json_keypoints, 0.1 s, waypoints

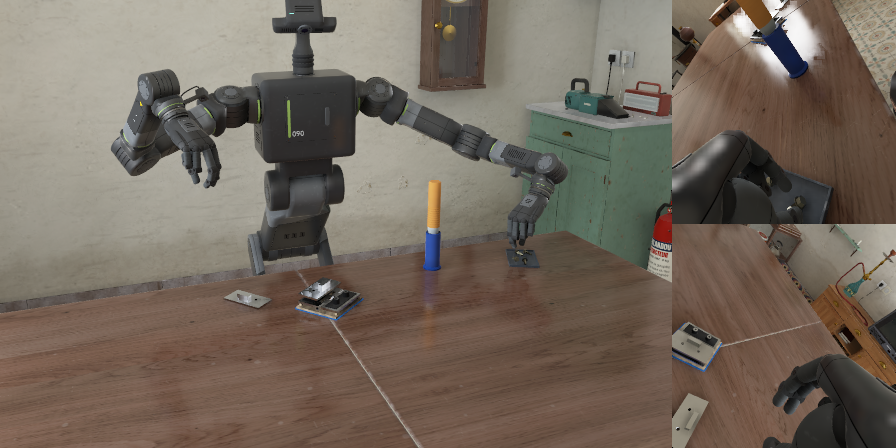R 501 -366 313, 0 0 -100, 85 52 1, 30, tips 15 24 124, 24 69 125, 7 69 125, -10 40 66, -21 39 60. L 465 476 39, 0 0 -100, -37 93 0, 7, tips 15 -31 125, 16 -62 125, 7 -44 74, -10 -40 66, -21 -40 59. Base. Camera 1864 -495 671, -90 29 -33, 31 95 -2
{"right": {"points": [500.6, -366.5, 432.5, 480.0, -379.0, 312.4, 522.3, -353.1, 312.6], "thumb": [15.1, 24.5, 124.0], "index": [23.6, 68.9, 125.1], "middle": [6.7, 69.3, 125.4], "ring": [-9.9, 40.2, 66.3], "little": [-21.5, 38.8, 59.5]}, "left": {"points": [465.5, 476.1, 158.5, 460.0, 488.4, 38.5, 470.0, 463.1, 38.5], "thumb": [14.8, -30.6, 124.6], "index": [15.6, -62.0, 124.9], "middle": [6.5, -43.7, 74.5], "ring": [-9.7, -40.2, 65.8], "little": [-21.3, -39.6, 59.4]}, "base": [0.0, 0.0, 0.000]}

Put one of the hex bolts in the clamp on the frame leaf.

{"right": {"points": [500.5, -366.5, 432.3, 479.3, -378.8, 312.3, 521.2, -352.8, 312.4], "thumb": [15.2, 24.4, 124.0], "ring": [-9.9, 40.0, 65.5], "little": [-21.3, 38.7, 59.5]}, "left": {"points": [463.6, 475.3, 145.4, 459.0, 488.4, 25.4, 469.3, 463.1, 25.4], "thumb": [14.9, -30.3, 123.9], "index": [15.4, -62.4, 125.0], "middle": [6.5, -43.9, 74.7], "ring": [-9.8, -40.4, 65.6], "little": [-21.1, -39.6, 59.5]}, "base": [0.1, -0.3, 0.000]}
